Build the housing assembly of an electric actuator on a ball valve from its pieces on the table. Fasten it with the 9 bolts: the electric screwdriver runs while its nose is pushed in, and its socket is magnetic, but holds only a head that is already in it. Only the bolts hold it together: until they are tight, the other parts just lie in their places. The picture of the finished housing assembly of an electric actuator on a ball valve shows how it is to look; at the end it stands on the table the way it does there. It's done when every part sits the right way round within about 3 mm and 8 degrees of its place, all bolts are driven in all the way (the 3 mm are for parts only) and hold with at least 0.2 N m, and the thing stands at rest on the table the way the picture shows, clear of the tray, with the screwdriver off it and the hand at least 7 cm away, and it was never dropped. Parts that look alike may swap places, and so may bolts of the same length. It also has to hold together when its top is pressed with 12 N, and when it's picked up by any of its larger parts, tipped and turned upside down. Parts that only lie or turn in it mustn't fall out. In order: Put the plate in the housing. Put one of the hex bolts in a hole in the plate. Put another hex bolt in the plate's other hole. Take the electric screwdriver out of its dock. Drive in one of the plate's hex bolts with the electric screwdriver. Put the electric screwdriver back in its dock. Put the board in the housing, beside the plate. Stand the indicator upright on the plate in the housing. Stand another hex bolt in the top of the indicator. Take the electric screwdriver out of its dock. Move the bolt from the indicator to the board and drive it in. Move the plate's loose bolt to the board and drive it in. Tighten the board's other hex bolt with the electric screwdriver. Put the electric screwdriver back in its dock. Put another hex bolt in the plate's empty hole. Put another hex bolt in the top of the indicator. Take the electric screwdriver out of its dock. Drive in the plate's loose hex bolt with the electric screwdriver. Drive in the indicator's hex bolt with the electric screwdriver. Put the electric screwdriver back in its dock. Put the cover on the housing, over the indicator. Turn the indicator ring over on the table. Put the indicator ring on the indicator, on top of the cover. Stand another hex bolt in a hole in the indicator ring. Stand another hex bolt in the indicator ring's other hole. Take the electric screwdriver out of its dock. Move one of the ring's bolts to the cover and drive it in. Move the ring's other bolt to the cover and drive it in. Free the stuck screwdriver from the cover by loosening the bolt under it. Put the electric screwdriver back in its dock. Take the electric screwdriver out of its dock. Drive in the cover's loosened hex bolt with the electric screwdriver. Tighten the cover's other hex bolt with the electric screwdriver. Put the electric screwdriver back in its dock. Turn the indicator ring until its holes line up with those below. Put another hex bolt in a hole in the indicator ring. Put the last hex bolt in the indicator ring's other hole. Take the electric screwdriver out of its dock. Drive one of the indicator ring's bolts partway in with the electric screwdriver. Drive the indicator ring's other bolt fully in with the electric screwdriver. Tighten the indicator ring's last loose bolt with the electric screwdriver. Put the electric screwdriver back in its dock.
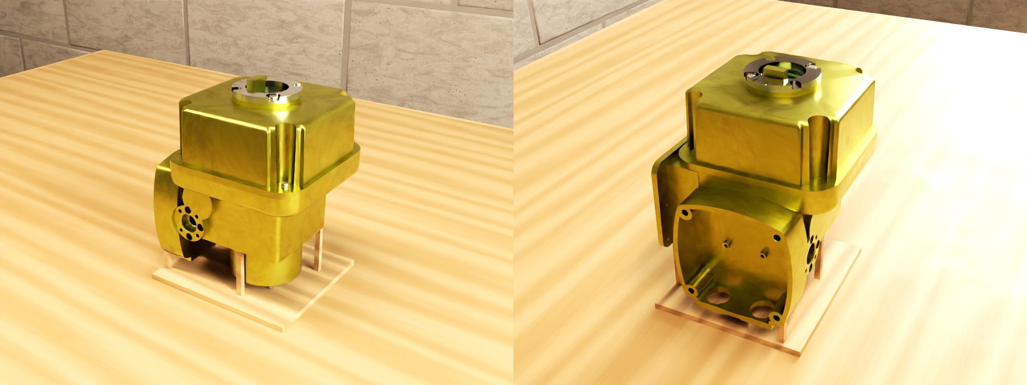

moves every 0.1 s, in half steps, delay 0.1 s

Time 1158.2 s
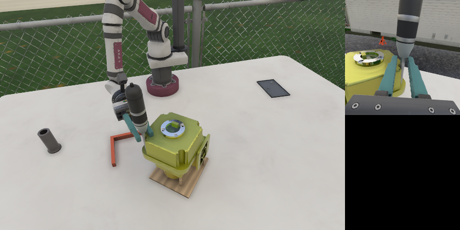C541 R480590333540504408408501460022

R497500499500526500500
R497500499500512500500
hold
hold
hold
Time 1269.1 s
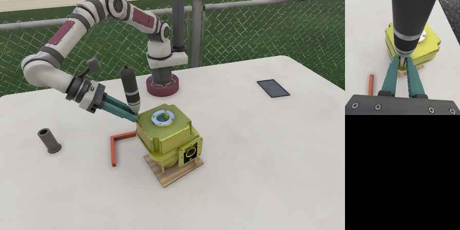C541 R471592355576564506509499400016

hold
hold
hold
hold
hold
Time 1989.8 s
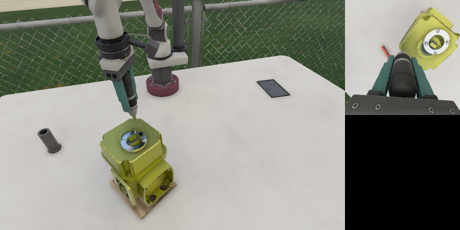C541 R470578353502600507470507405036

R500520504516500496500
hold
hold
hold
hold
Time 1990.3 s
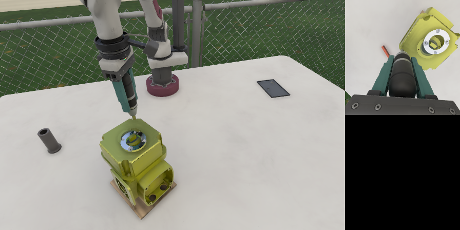C541 R469578352502600508470508405036

hold
hold
hold
hold
hold
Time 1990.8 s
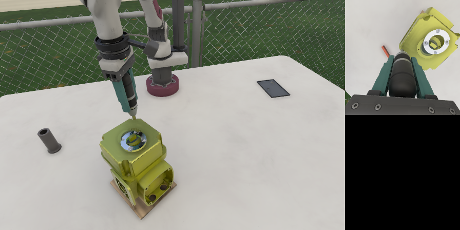C541 R469578352502600508470508405036

hold
hold
hold
hold
hold
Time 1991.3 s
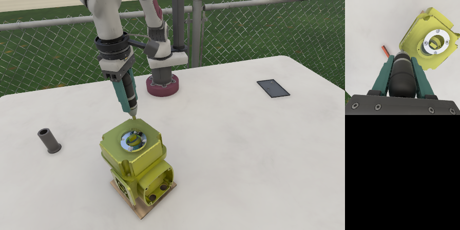C541 R469578352502600508470508405036

hold
hold
hold
hold
hold
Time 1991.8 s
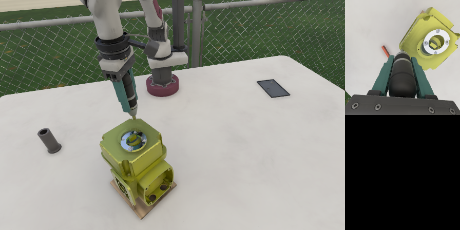C541 R470578352502600508470508405036

hold
hold
hold
hold
hold
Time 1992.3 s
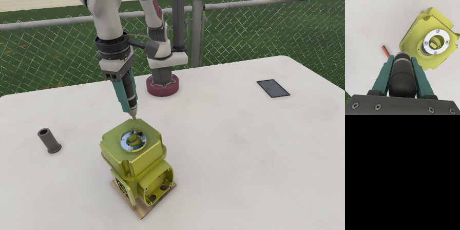C541 R469578352502600508470508405036

hold
hold
hold
hold
hold
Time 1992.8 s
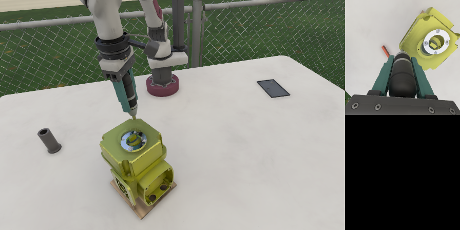C541 R470578352502600508470508405036

hold
hold
hold
hold
hold
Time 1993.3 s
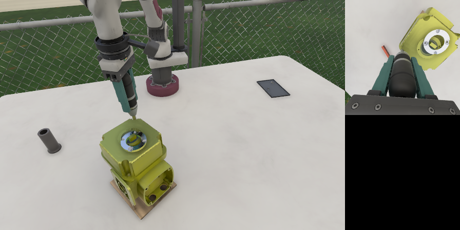C541 R469578352502600508470508405036

hold
hold
hold
hold
hold
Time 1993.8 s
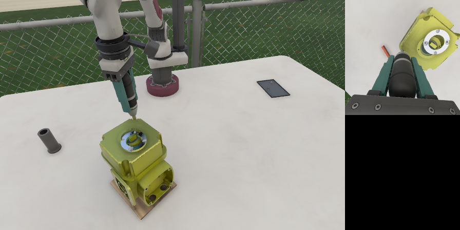C541 R470578352502600508470508405036

hold
hold
hold
hold
hold
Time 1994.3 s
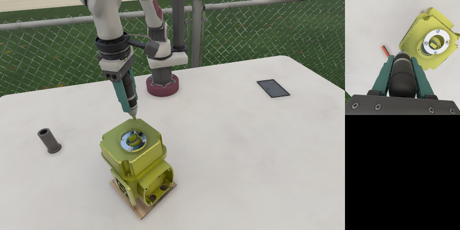C541 R470578352502600508470508405036

hold
hold
hold
hold
hold
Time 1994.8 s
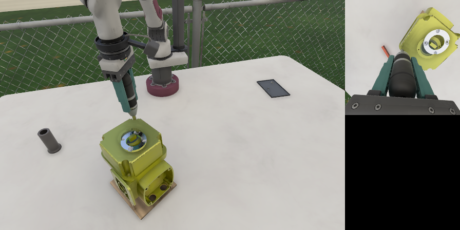C541 R470578352502600508470508405036

hold
hold
hold
hold
hold
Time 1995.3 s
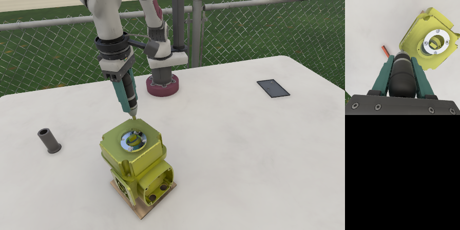C541 R470578352502600508470508405036

R499518507513500495500
R499516507512500496500
R499514507509500495500
R499512507507500496500
R501510506505500497500
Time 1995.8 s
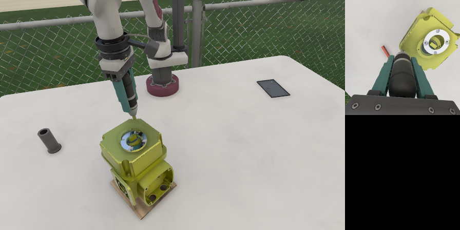C541 R469578353502600507470508405036

R501508506504500498500
R500506504502500499500
R500504504502500499500
R500504504502500499500
hold
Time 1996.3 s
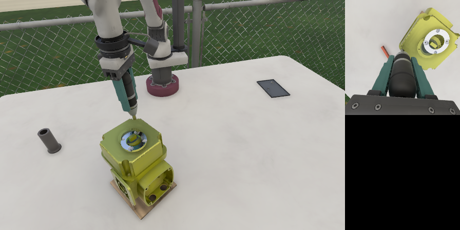C541 R469578353502600506470506405036

hold
hold
hold
hold
hold
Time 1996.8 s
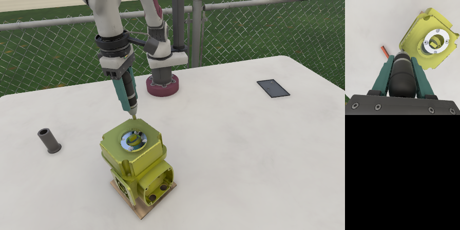C541 R469578353502600505470506405036

hold
hold
hold
hold
hold
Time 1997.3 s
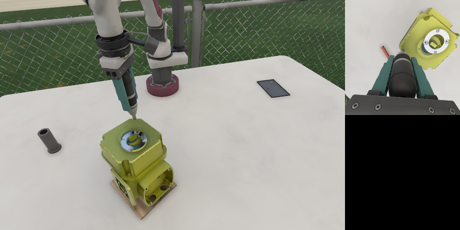C541 R469578353502600505470506405036

hold
hold
hold
hold
R499504503502500499500
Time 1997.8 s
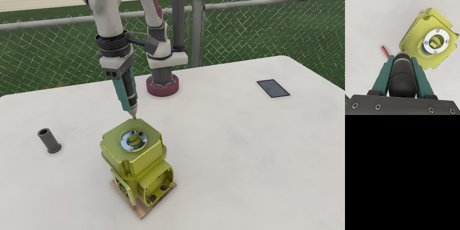C541 R469578353502600505470506405036

R500502504
R501502502502500499500
R501500502500500500500
R501500502
R499500503499500498500
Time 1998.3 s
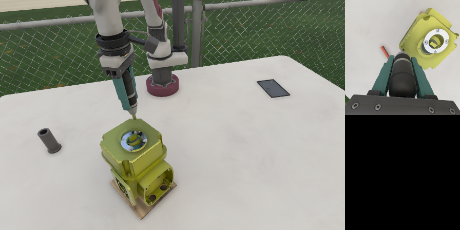C541 R470577353502600504470504405036

R499500503
R501500502
hold
hold
hold
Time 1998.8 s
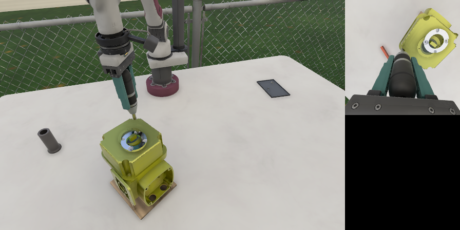C541 R469577354502600503470504405036

hold
hold
hold
hold
hold
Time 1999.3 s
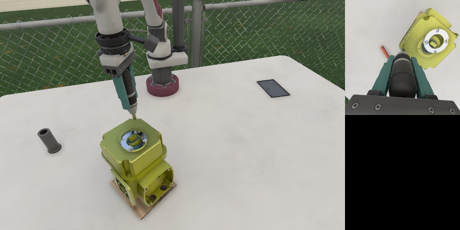C541 R469577354502600503470504405036

hold
hold
hold
R501500502500500500500
R501500502496500502500
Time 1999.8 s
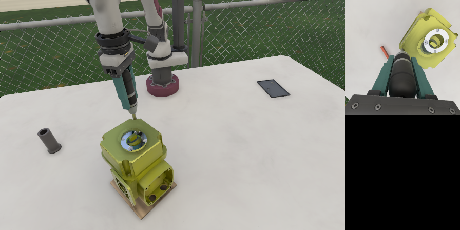C541 R469577354502600503470504405036

R501500502494500501500
R501500502492500502500
R501498502490500503500
R500500500489500506500
R501500497489500506500
